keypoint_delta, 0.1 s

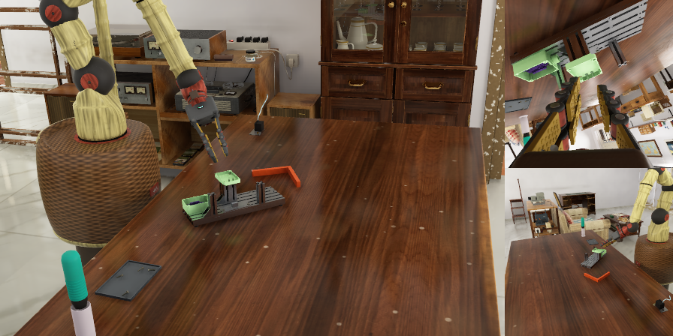R -128 651 1666, 33 60 -73, 94 -29 18, 24. Base. Camera 809, -2 39 92, 100 4 0

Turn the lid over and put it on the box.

R495515510511470481501491495 B500500500
